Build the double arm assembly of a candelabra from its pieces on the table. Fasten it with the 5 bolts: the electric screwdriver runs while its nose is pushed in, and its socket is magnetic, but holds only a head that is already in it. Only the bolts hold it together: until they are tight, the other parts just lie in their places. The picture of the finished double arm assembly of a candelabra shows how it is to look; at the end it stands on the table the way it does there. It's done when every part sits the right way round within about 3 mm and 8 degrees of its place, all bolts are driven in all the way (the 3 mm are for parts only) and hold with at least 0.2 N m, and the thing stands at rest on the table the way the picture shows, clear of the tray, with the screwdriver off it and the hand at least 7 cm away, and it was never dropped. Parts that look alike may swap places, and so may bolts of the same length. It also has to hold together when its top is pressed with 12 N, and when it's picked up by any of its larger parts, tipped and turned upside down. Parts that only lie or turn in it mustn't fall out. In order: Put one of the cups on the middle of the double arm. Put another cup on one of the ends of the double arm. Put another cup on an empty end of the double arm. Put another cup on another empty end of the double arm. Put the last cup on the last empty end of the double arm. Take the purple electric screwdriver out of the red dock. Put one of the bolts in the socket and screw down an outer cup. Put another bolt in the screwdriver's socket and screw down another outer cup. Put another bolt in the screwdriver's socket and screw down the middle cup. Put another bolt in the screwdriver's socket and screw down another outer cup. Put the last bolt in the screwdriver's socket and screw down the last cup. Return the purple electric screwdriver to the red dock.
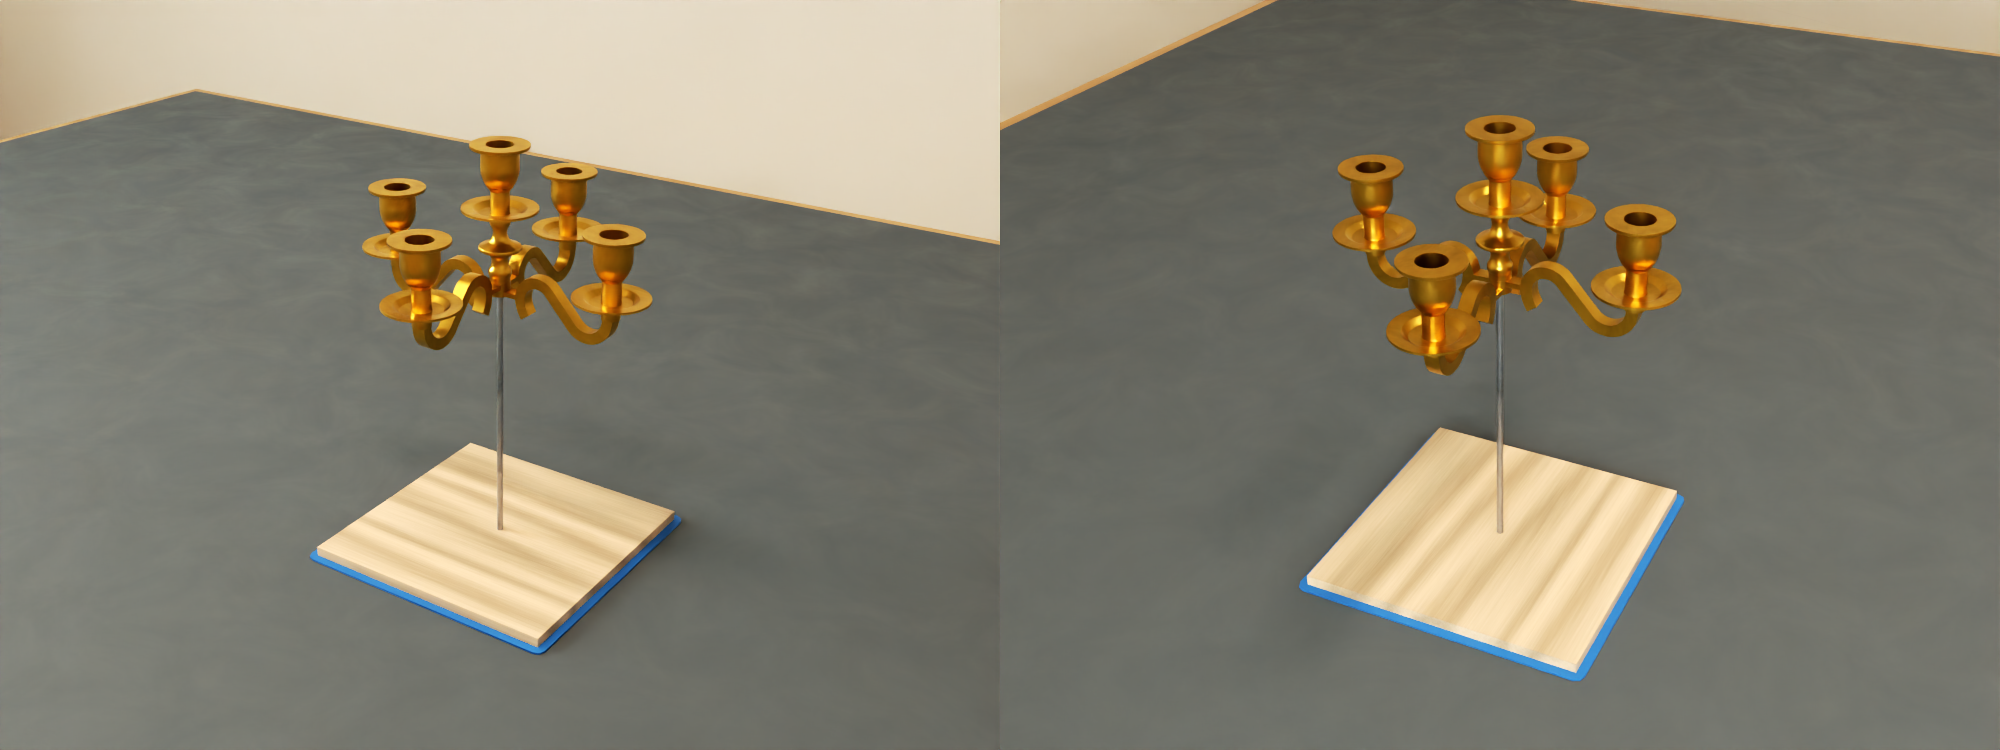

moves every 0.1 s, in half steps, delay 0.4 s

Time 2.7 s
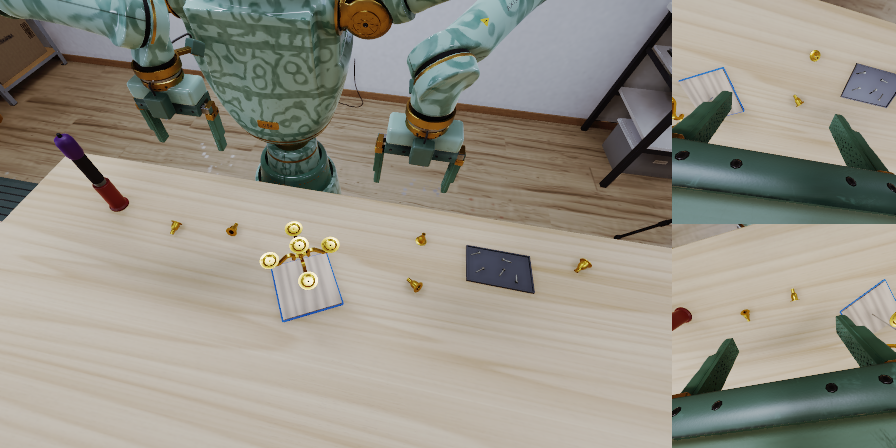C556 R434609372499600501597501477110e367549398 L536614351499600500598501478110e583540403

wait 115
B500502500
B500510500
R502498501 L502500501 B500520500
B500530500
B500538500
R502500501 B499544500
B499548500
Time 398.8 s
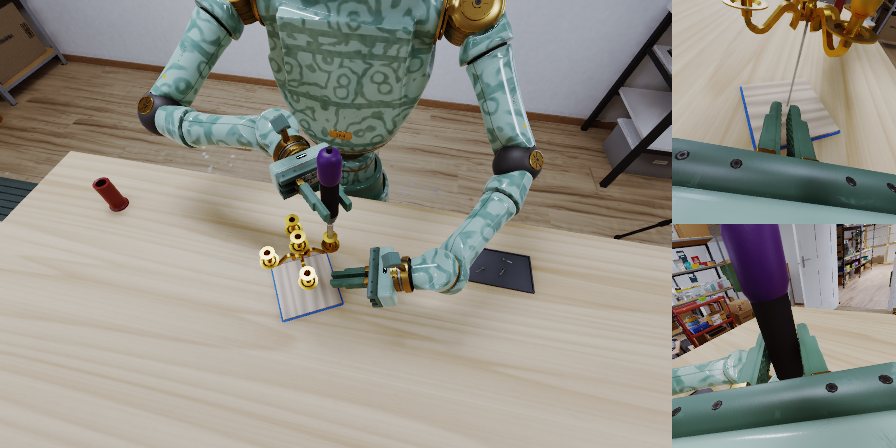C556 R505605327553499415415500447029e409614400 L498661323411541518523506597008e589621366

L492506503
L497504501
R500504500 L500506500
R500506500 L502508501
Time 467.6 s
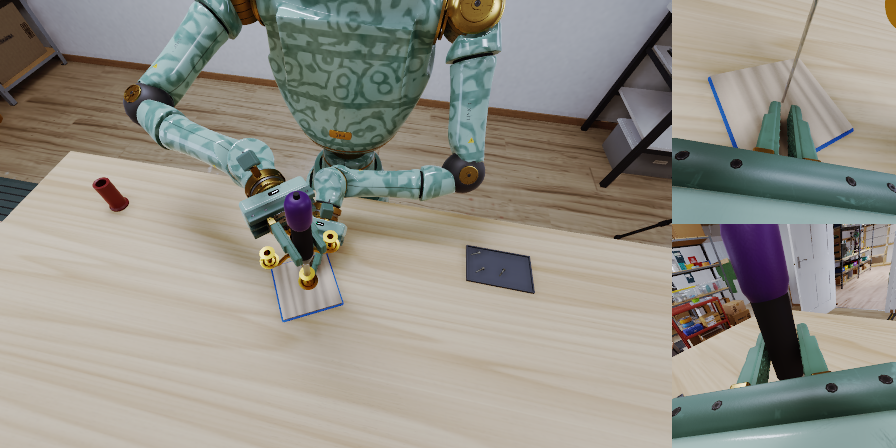C556 R495606309554499416416500446029e407607397 L488670332473548416405501532010e574635377

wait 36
R498504499
R498500499
R499496497
R501494498
R500492500
R501486503
R499480502
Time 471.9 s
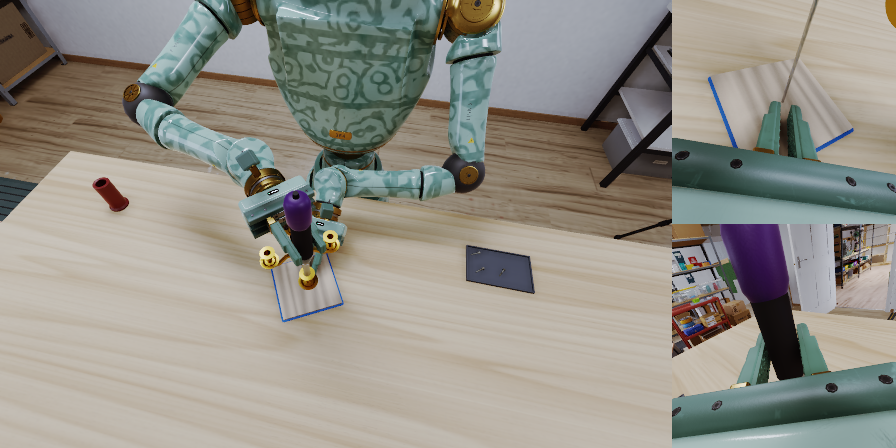C556 R495606309554499416416501446029e407606397 L488670332473548416405501532010e574635377

R499478502
R500480500 L504506502
R501478498 L504502502
R500478500 L504494502
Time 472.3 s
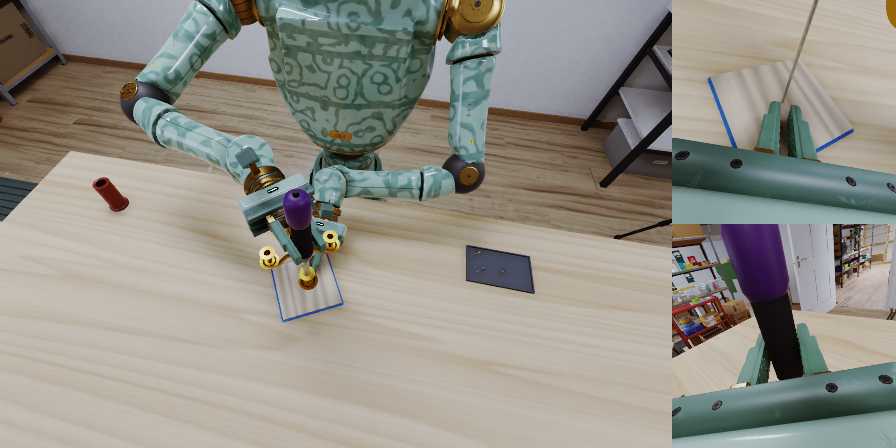C556 R495603309553499415416501447029e406604396 L488670331473548416405501532010e574635377

R499480502 L503488503
R499482502 L504484510
R502484501 L511486522502498501500
R502488501 L531482536509498510500
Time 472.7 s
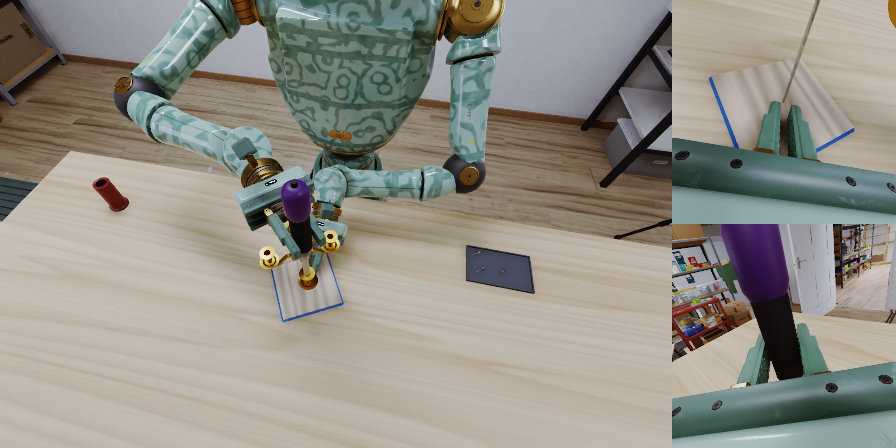C556 R495600308554499416416501446029e405601395 L488670332473548417405501532010e575635377

R502492501 L555480546520496525500
R501494503 L577484538535492542500
R501496503 L590488524551488555500e634460511
L591494509559486561500
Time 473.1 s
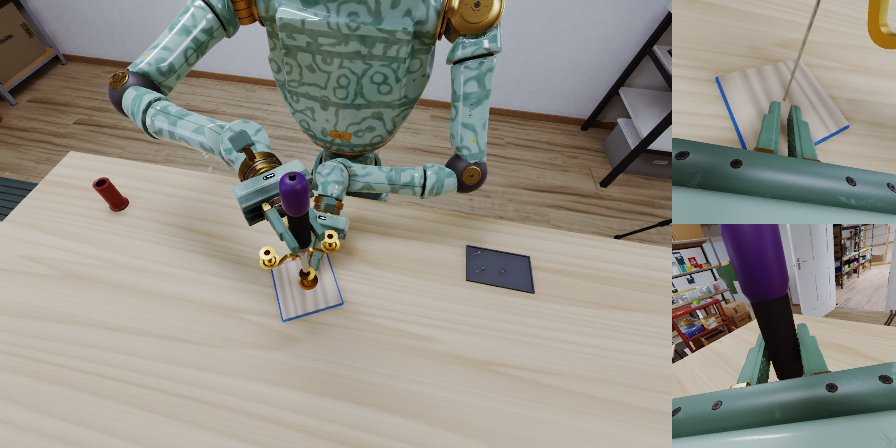C556 R495596308554499416416501446029e405598394 L490666335473550418405500531010e576636378

L586496501565484559500
L581498498566482551500
L577496497567480542500
L573498495567476532500
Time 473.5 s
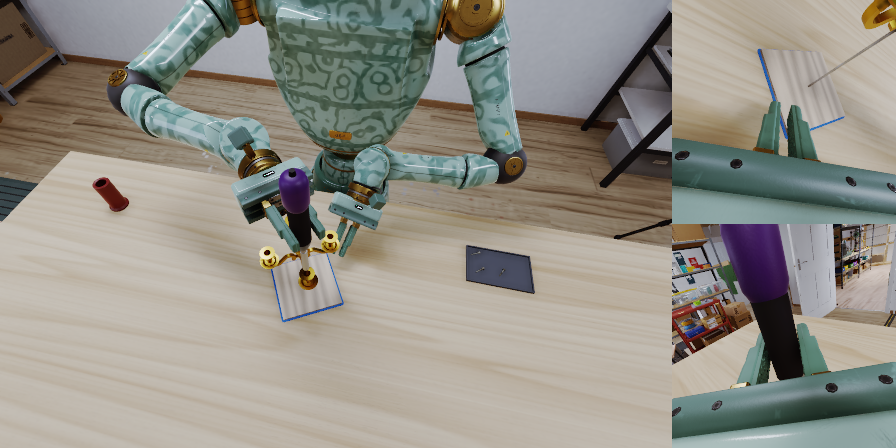C556 R495596308554499416416501446029e405598394 L507664342459560432410461519010e597633382

L574496493566472525500
L571496495563466515500
L571498495562462506500
L572500493557458497500
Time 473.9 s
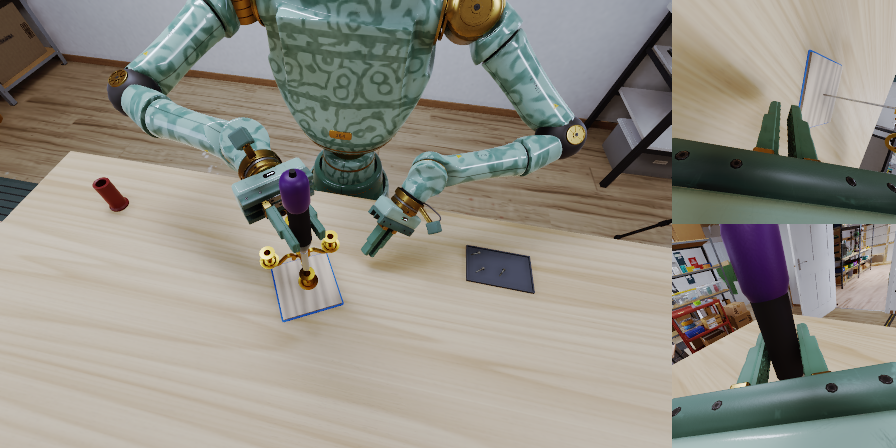C556 R495596308554499416416501446029e405598394 L524664341444570456430432481010e621617385

L577500491554452490500
L583502488551446482500
L586502490547440476500
L591502488543434470500
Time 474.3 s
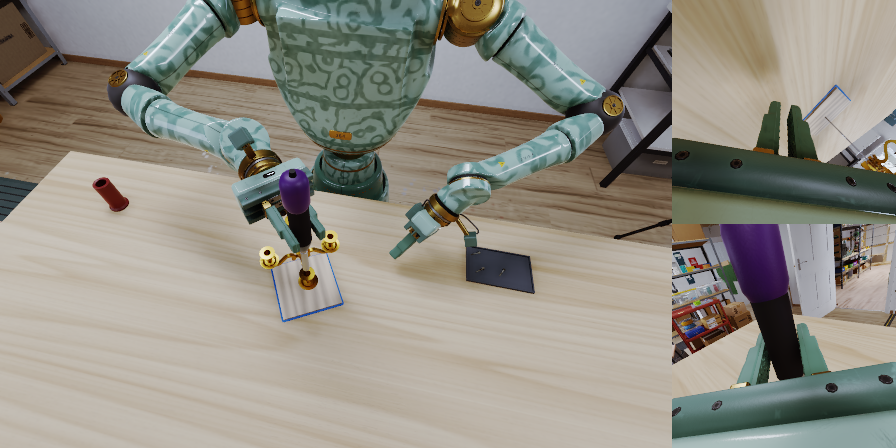C556 R495596308553499416416501446029e405598394 L541664341447582478450449430010e631601386

L597500485538428466500
L606502485531426461500
L611506483525428460500
L594510482517442468500
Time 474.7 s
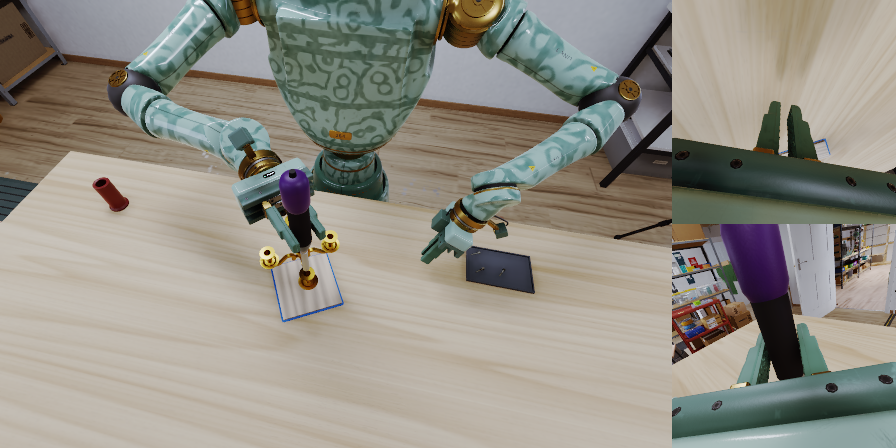C556 R495596308554499416416501446029e405598394 L557664339464593489476479405010e633596386

L568512487509460478500
L537512494505478487500
L516510498
hold
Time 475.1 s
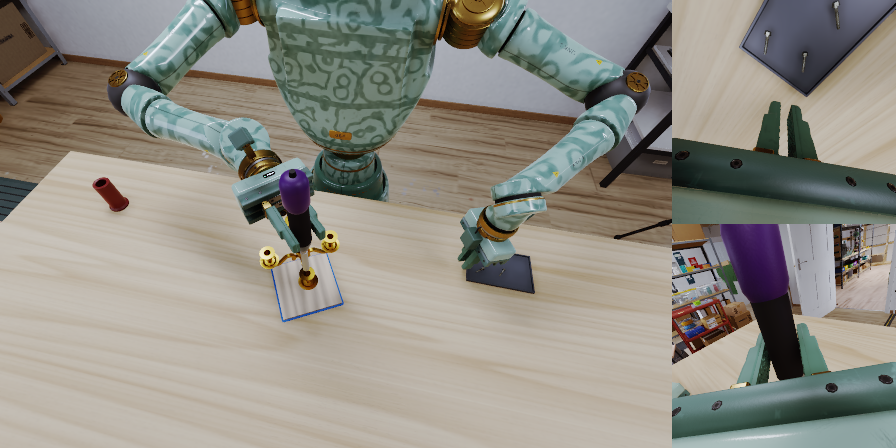C556 R495596308554499416416501446029e405598394 L580665336495600499529501404010e633592384

hold
hold
hold
hold
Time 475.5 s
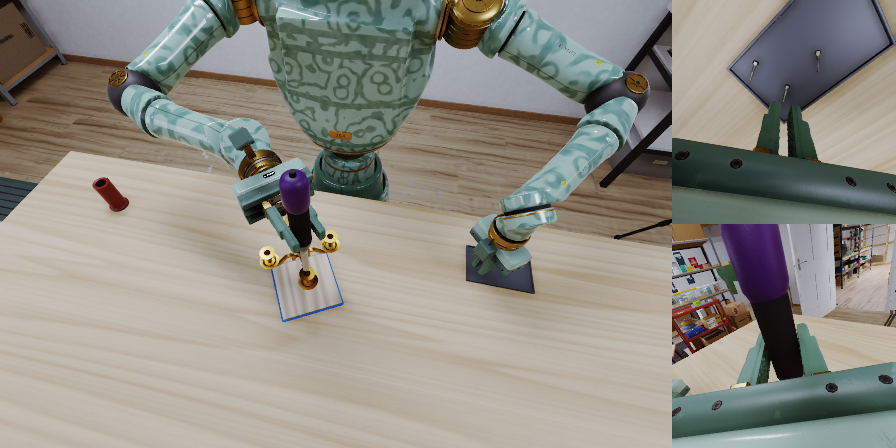C556 R495596308554499416416501446029e405598394 L585667335500600502538501408010e633592384

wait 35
L498502504
L498504504497500501500
L500506504
L505506504
L505506504500498500500
L505506504
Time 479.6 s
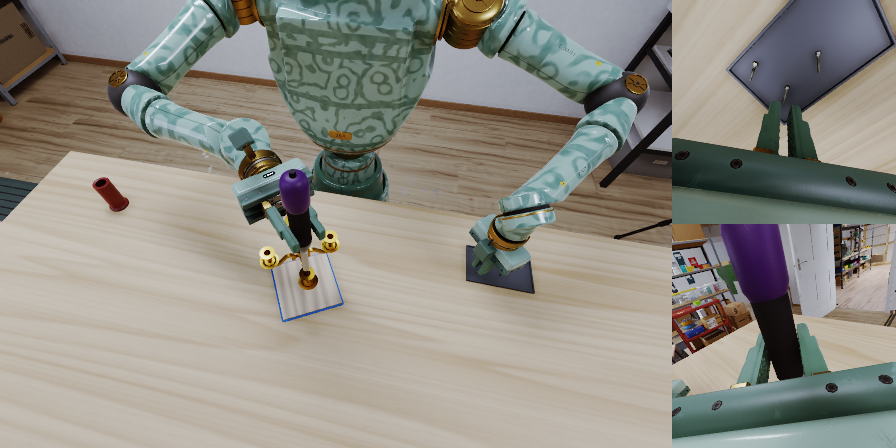C556 R495596308554499416416501446029e405598394 L585668335500600501538501408010e633593384

L506508502
L504508502500498500500
L503508503
L501508503
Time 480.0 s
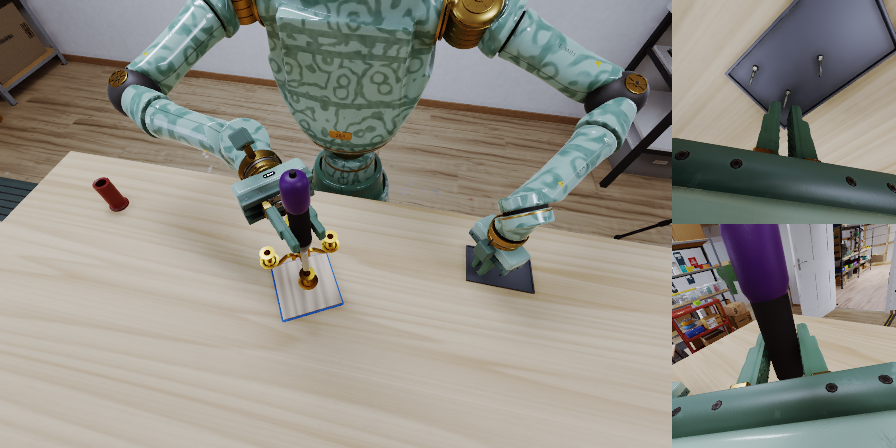C556 R495596308554499416416501446029e405598394 L585669336500600500539500408010e633593384

L502506501
L499506502
L499504502
L499502502
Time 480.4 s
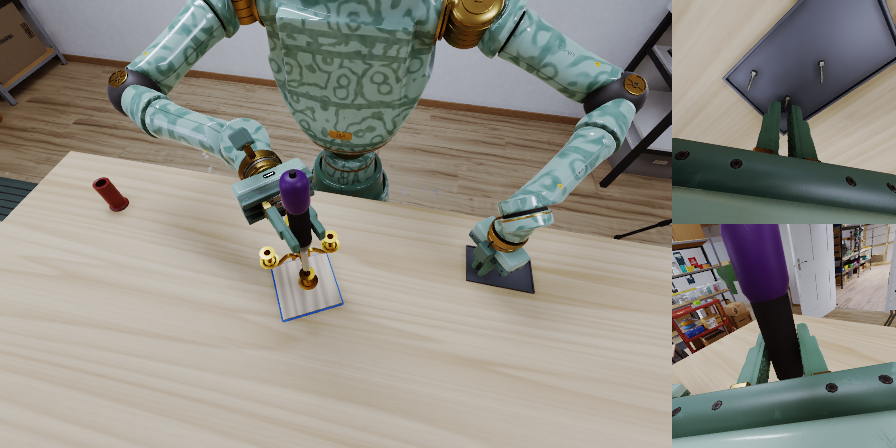C556 R495596308554499416416501446029e405598394 L586671336500600501540501408010e634593385

hold
L502502501
L502502501
L499502502
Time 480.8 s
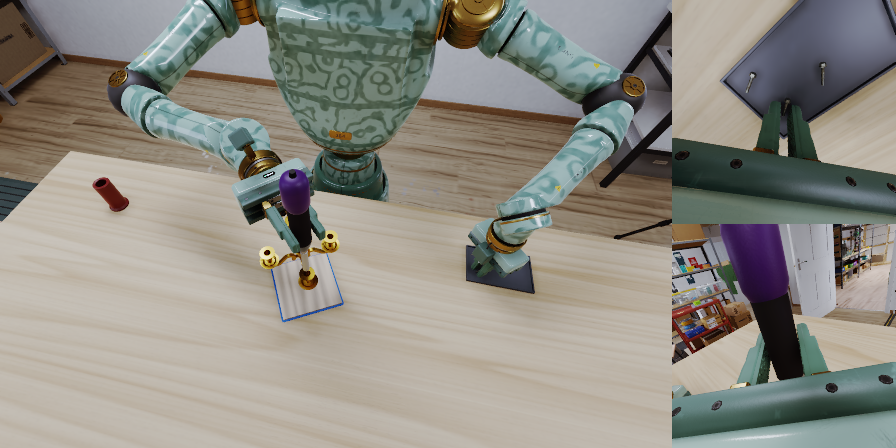C556 R495596308554499416416501446029e405598394 L586673336500600501540500408010e633594385

L499502502
L500498500
hold
hold
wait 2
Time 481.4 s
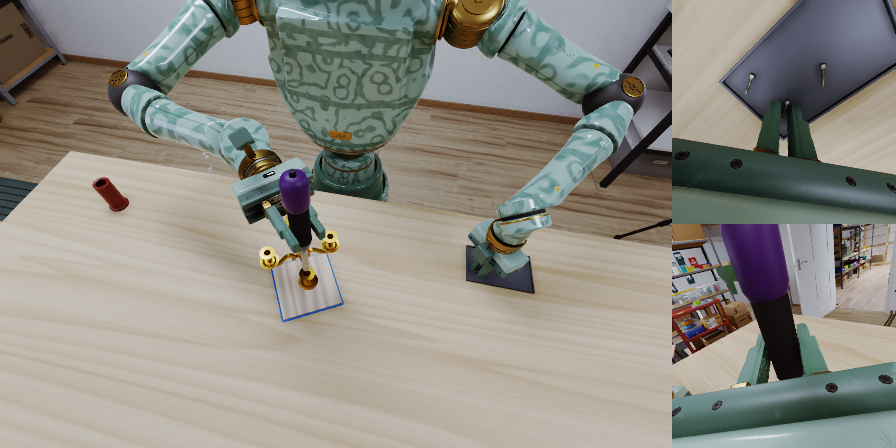C556 R495596308554499416416501446029e405598394 L586673336500600500540500408010e633594385

L501500503500500500497
hold
hold
hold
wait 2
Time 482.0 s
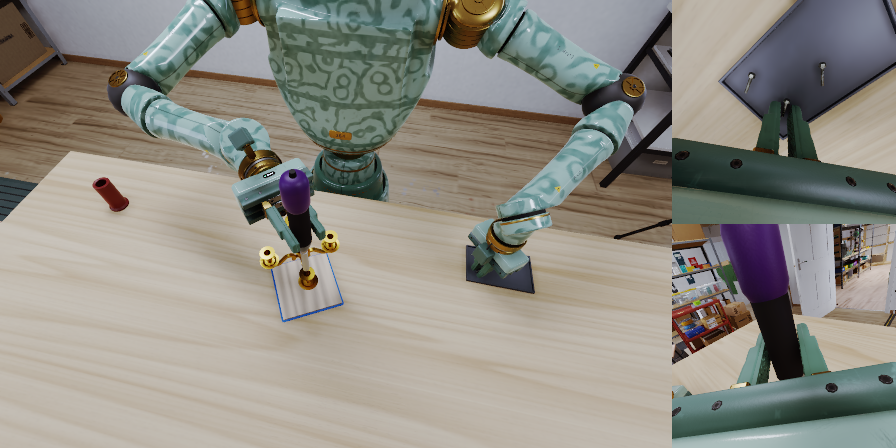C556 R495596308554499416416501446029e405598394 L586673336500600501540501408004e633594385

hold
L506500502
L507500503
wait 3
L501500503500500500497
hold
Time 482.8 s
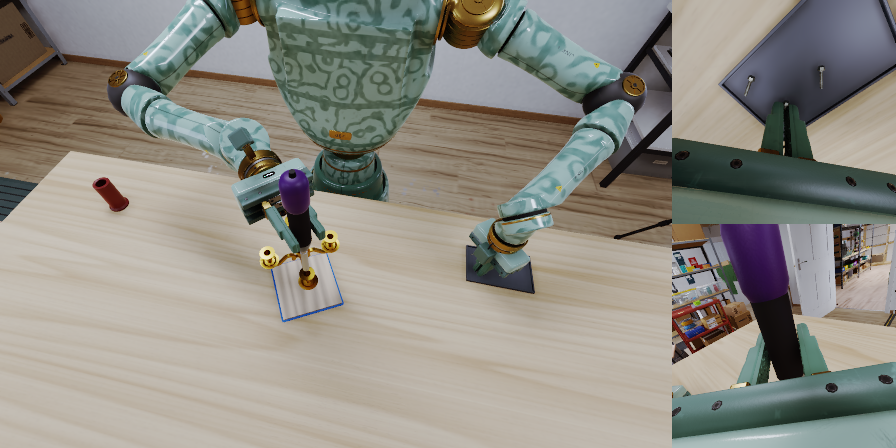C556 R495596308554499416416501446029e405598394 L587673336500600501540501408004e634594385

hold
L500500500
hold
L500500500500500500504
hold
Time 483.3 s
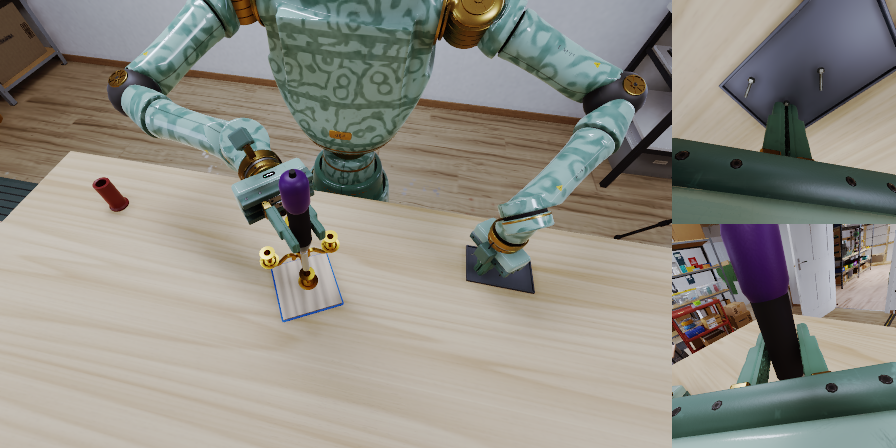C556 R495596308554499416416501446029e405598394 L587673336500600501540501408002e634594385

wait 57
R504496502 L499496502
R510496502 L497482501
R523492501503500497500 L487466499496510505500
R540486501507500494500 L464450494487538516500
R558480502510500491500 L441444491479564526500
R568480504513500490500 L430448491473576530500
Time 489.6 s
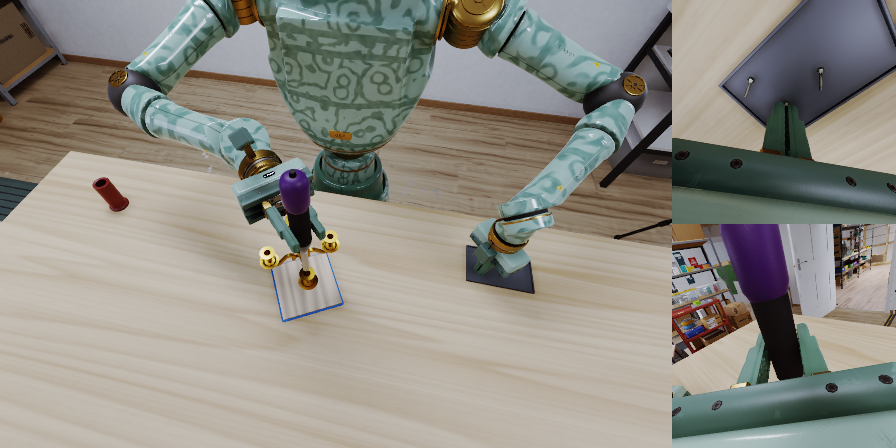C556 R495596308554499416416501446029e405598394 L587673336500600501540501408002e634594385

R570484503513500488500 L432454492466578529500
R568488502513500490500 L437460491461574527500
R559492503509500493500 L438462492455572525500
R537500504 L440464493450568521500
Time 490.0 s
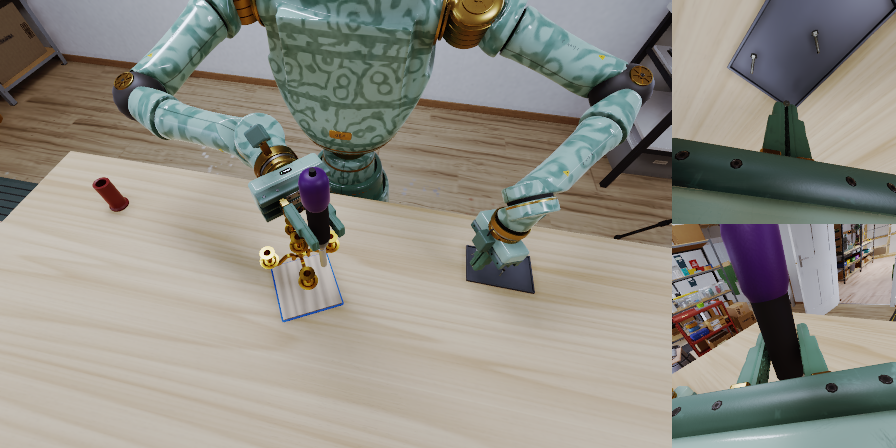C556 R503593308554501416416507447029e411597390 L580664335489599493515495401002e636590387

R517506505501500498500 L441464491443562518500
L441466491440556514500
L444466488436552508500
L447466487431546504500
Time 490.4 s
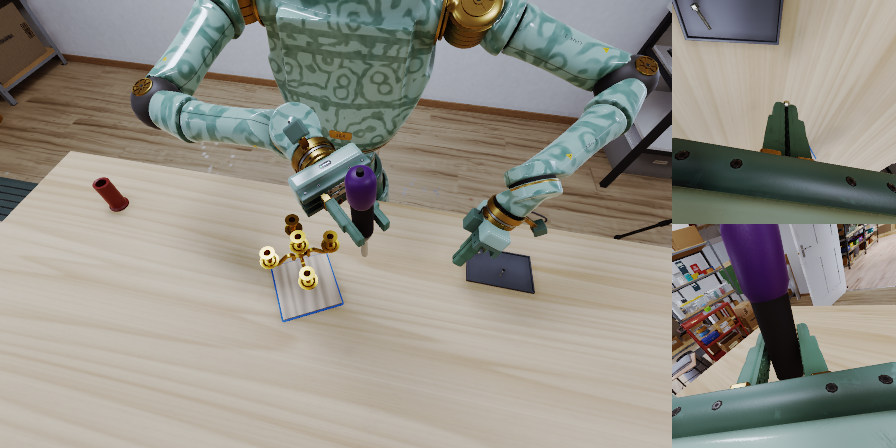C556 R517591308554505416417518448029e422596383 L567655332463591480465467412002e638589391

L449466488429540499500
L446464489425534493500
L444462490422530490500
L445462491420524485500
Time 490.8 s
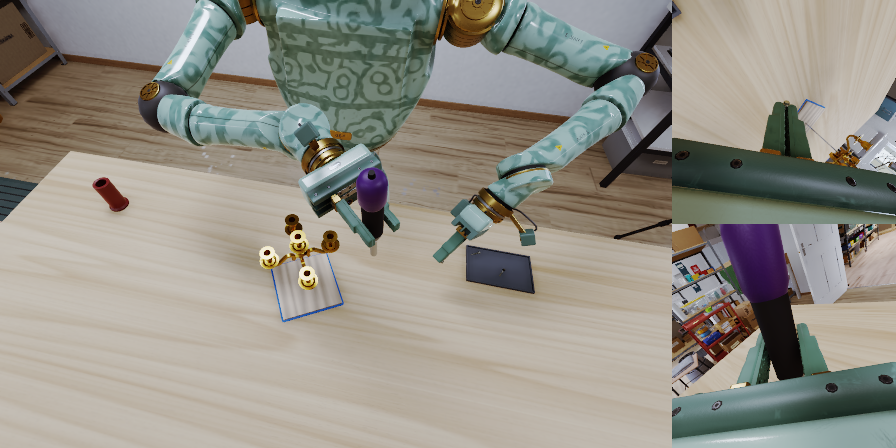C556 R520592309554505416417519448029e424597383 L555648329444575464440434456002e639589393

L448462490418518479500
L447460487416512474500
L441458485417506470500
L435458480419502467500
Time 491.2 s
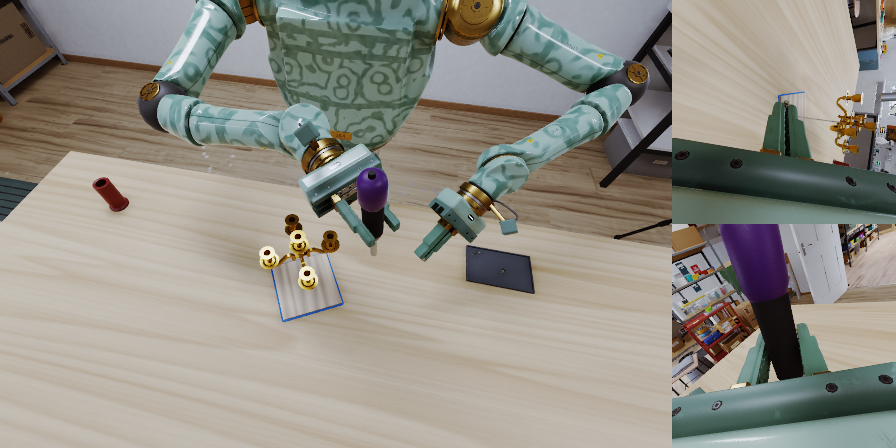C556 R520592309554505416417519448029e424597383 L542640326434550443430431520002e637597393

L436464478429498469500
L450476480454498479500
L468490483479498489500
L485496489
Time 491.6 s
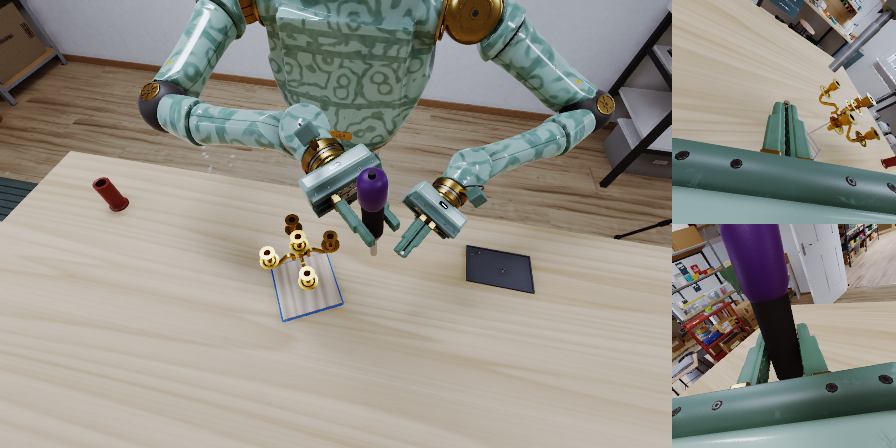C556 R520592309554505416417519448029e424597383 L531632323436527428424465555002e631610393

hold
hold
hold
hold
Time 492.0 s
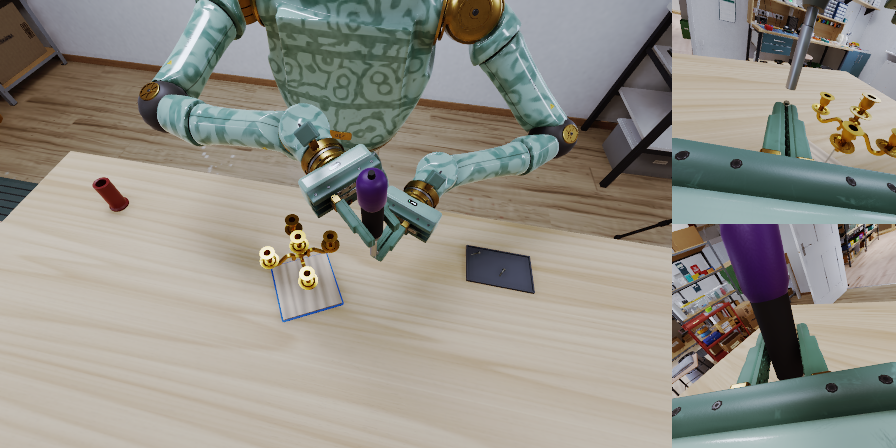C556 R520592309554505416417519448029e424597383 L520626318440510420420501560002e620621389

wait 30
R501500503
R501506503502502501500
R501510503
R501508503
R499504502
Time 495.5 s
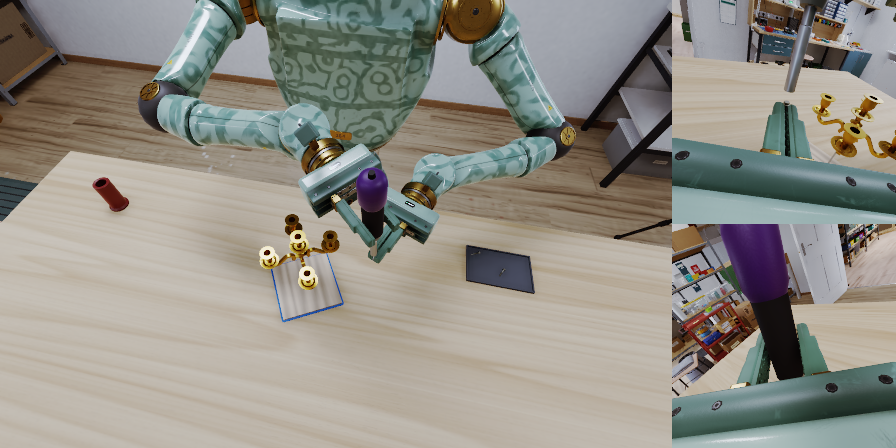C556 R520592309554505416417519448029e424597383 L520626318440510420420501560002e620621388

R499502502
R501502503
hold
R502500505
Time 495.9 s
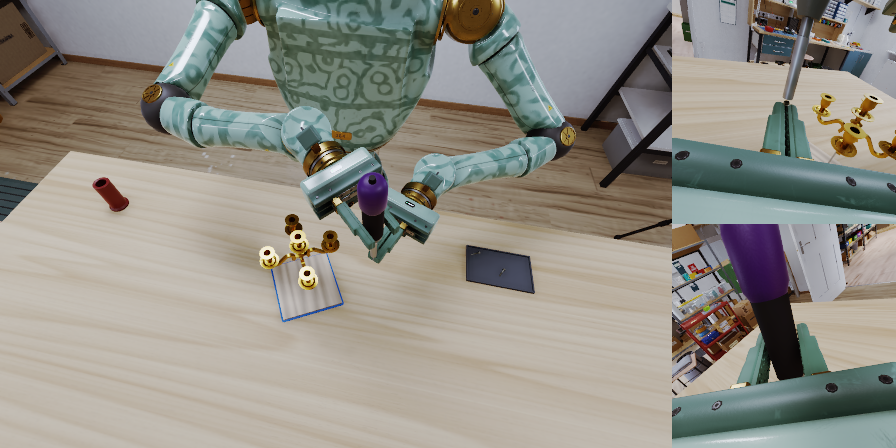C556 R520595309553506415416519449029e424598383 L520626318440510420420501560002e620621388

hold
R502500505
R502500505
R505498509497500503500
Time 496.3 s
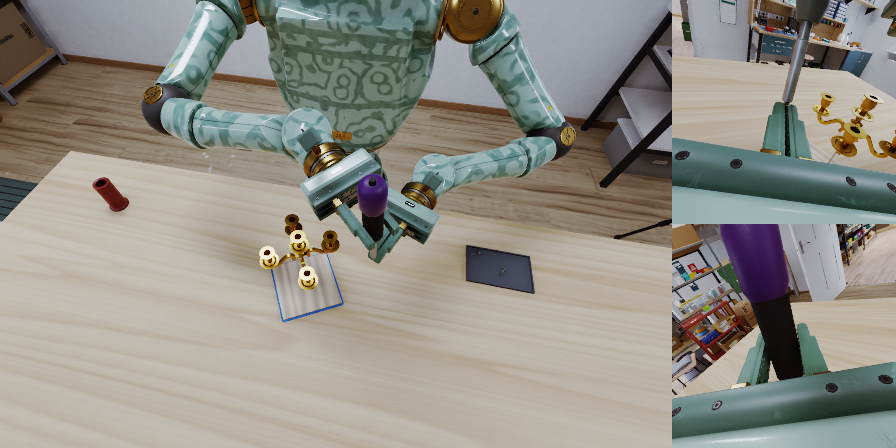C556 R520595309553506415416519449029e424599383 L520626318440510420420501560002e620621388

R510496513491500507500
R512496518487498510500
R512496518485498511500
R511498515487500512500
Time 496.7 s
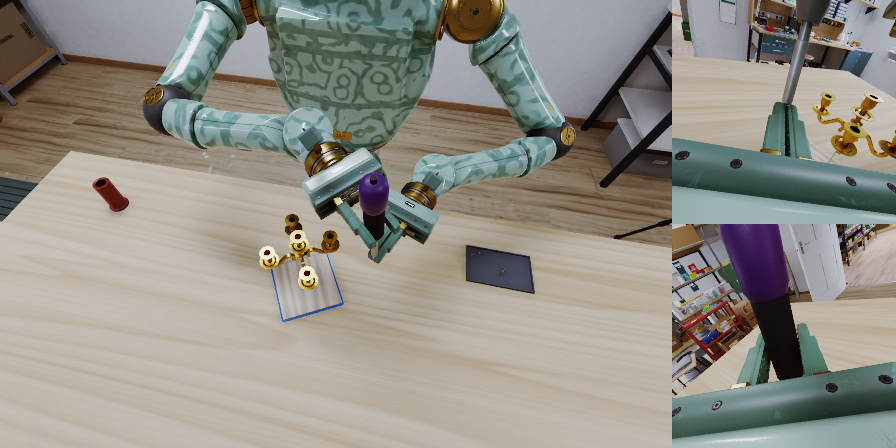C556 R520595310553505415416518449029e425599383 L520627318440510421420501560002e620621389

R508500512490500509500
R505504509493500506500
R502506505
R501506503
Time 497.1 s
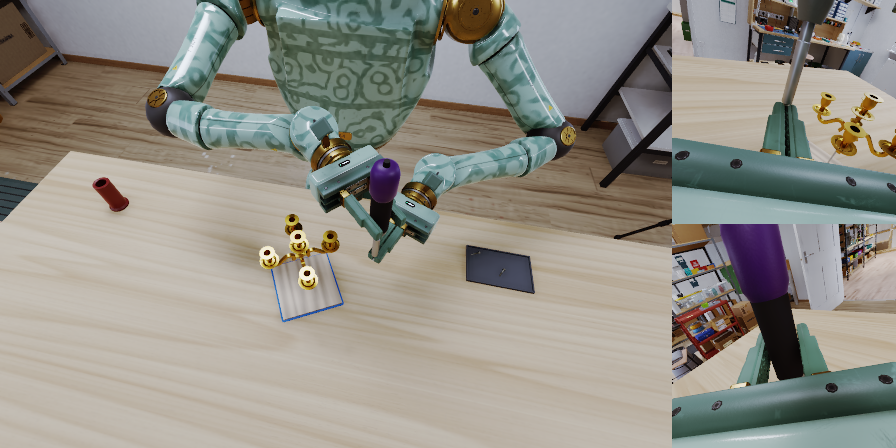C556 R523595313553501415415507447029e425600383 L520627318440510421420501560002e620621389

R501506503
R499506502
R499506502
hold
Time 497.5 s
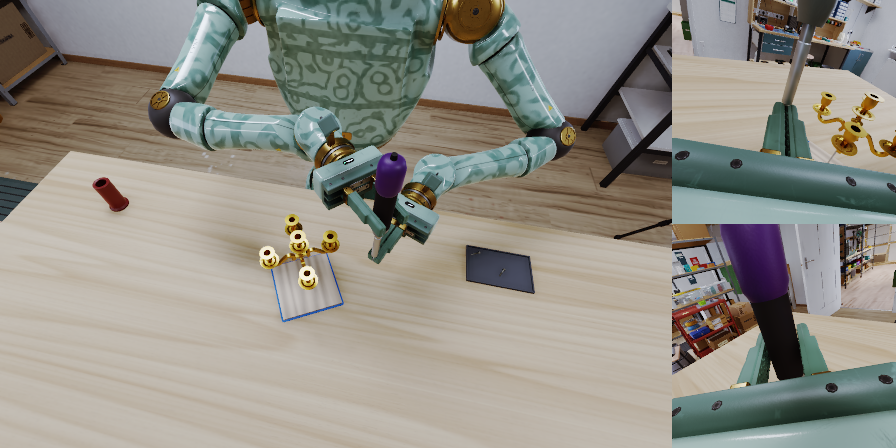C556 R524595314553499415415501447029e426601383 L520627318440510421420501560002e620621388

hold
hold
hold
R499502502
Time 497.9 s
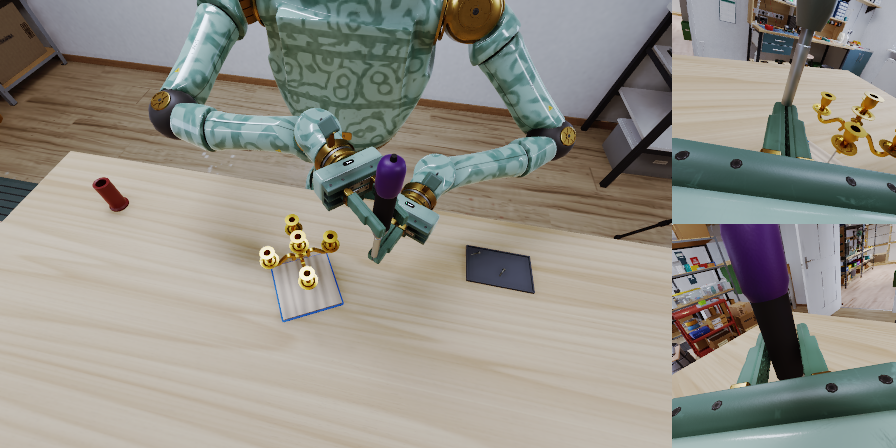C556 R524596314553499415415501447029e426601384 L520627318440510421420501560002e620621388

R499496502
R501494503
R501494503
R501496503
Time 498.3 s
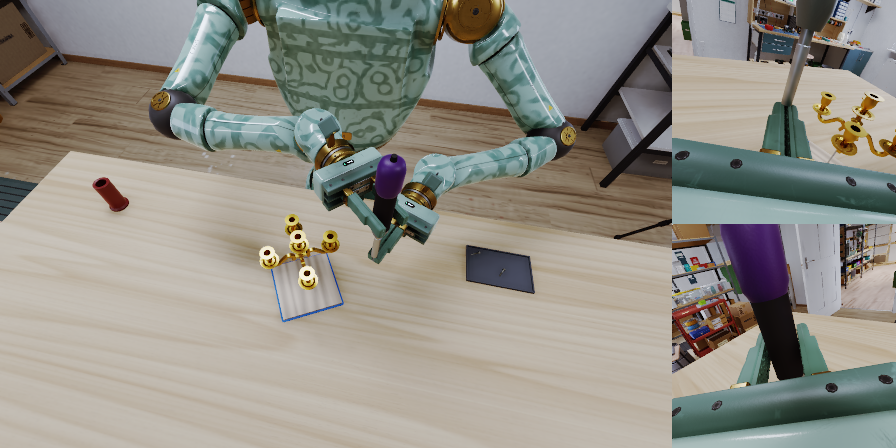C556 R524596314553499415415501447029e426601384 L520627318440510421420501560002e620621388

hold
hold
hold
hold
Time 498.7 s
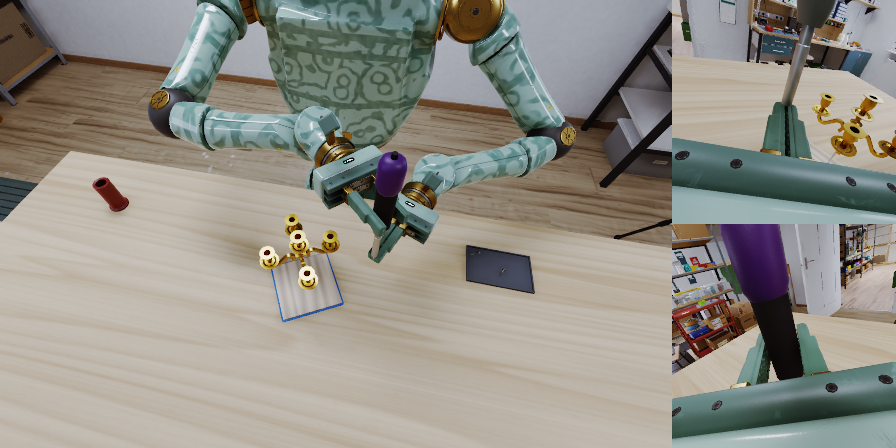C556 R524595314553499415415501447029e426601383 L520626318440510421420501560002e620621388

Re502514505
hold
hold
L500498500
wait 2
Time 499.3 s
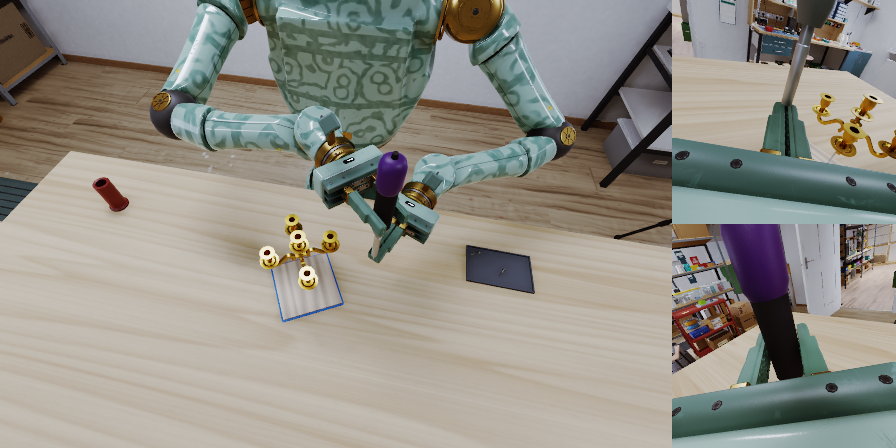C556 R524595314553499415415501447029e426602384 L520626318440510421420501560002e620621389

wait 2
L500498500500500500526
hold
L499500502
hold
R499490502
R499482502
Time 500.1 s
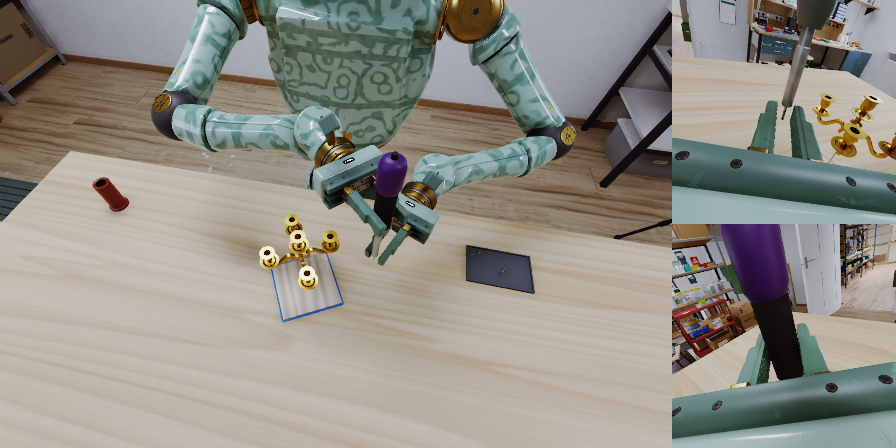C556 R524595314553500415415501447029e427603384 L520626318440510421420501560028e620621388

R492466503
R480450507
R458446513 L501496503
R437458517 L501494503
R424474521 L500488504
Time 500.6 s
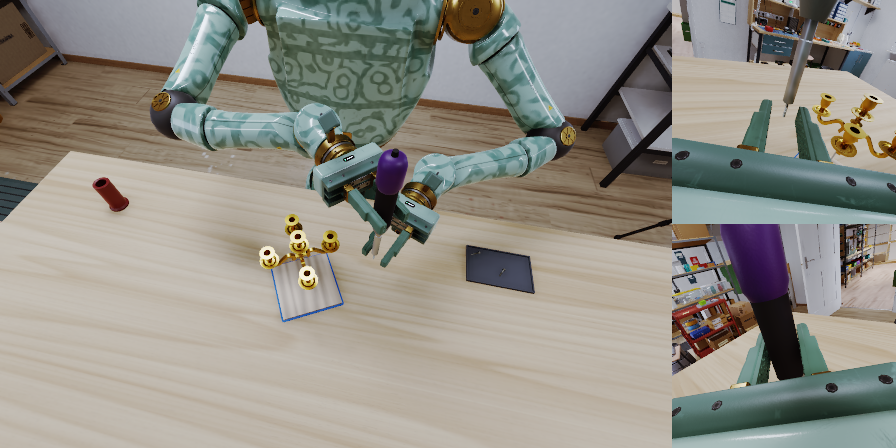C556 R524593314553500415415501447029e426600383 L520626318440510421420501560028e620621388

R419486523 L503482508
R419496523 L507478509500500500494
R421498519 L507476509
R430504512 L503478510500500500494
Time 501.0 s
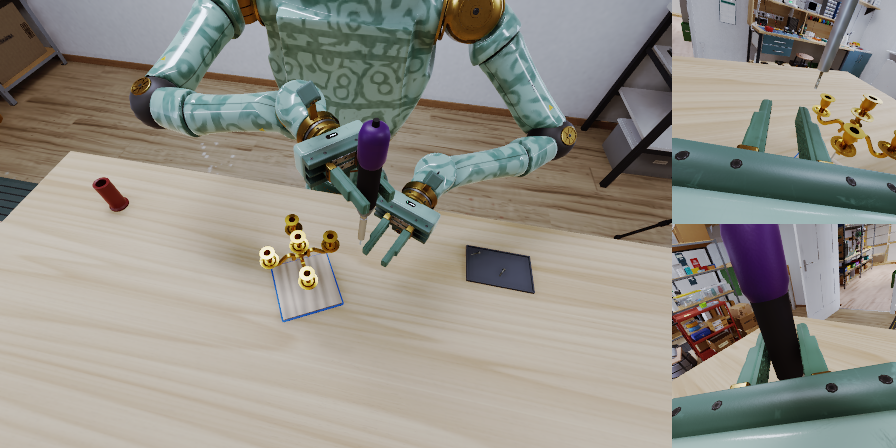C556 R515584317553500415415501447029e418595385 L520626318440510421420501560028e620621388

R448512507 L501484507
R471516503 L501490503500500500494
R488512502 L502496501
R497506501
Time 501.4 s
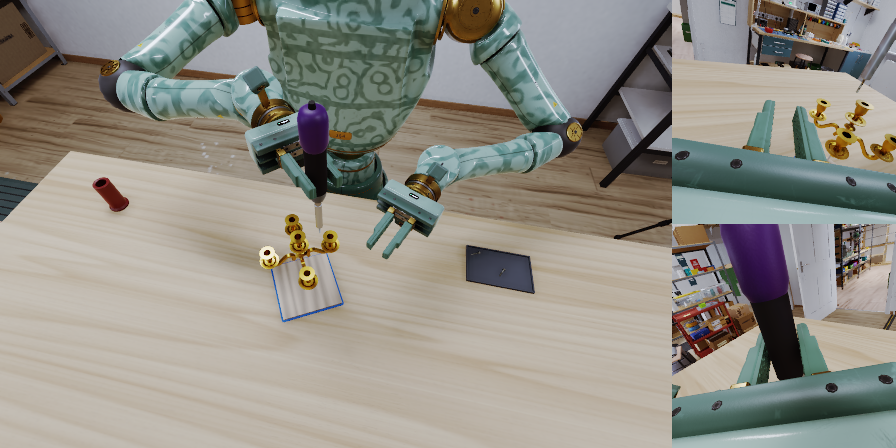C556 R498583321553500415415501447029e403592394 L521622320440510421420501560022e622619388

hold
L499498502
hold
hold
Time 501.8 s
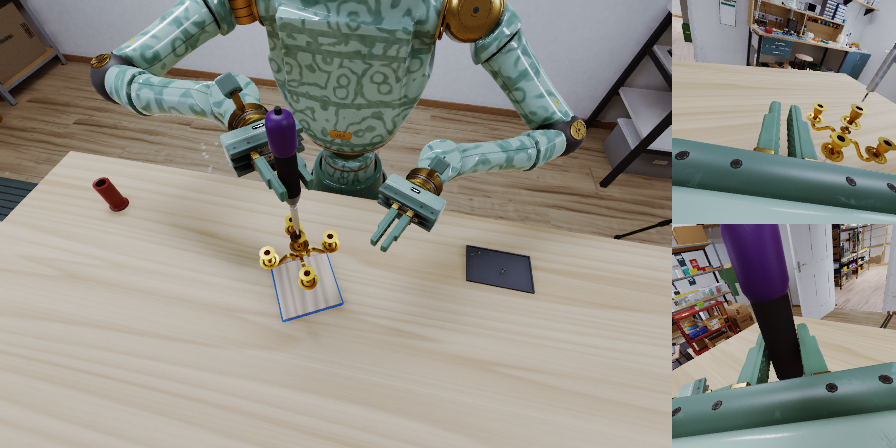C556 R491586322553500415415501447029e397594400 L521620321440510421420501560009e622617388

hold
hold
hold
hold
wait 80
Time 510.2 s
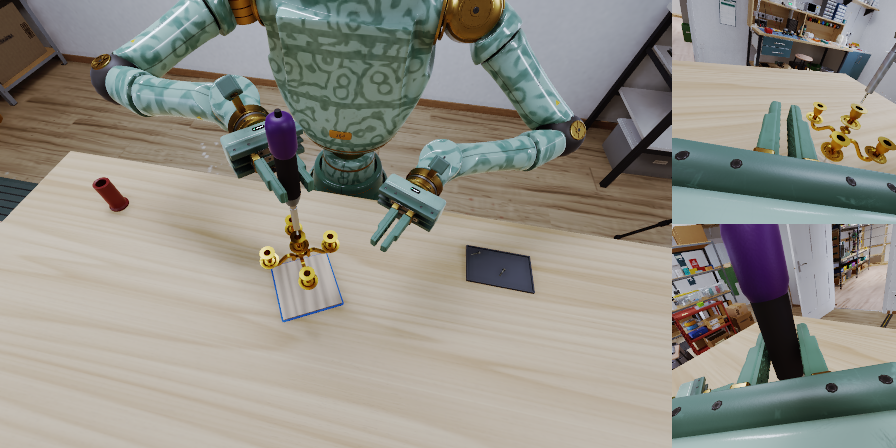C556 R491586322553500415415501447029e397594400 L521620321440510421420501560009e622618388

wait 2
R498500504
R498504504
R498508504
R499512502
R499514502
R501516503
R501516503
R499512502
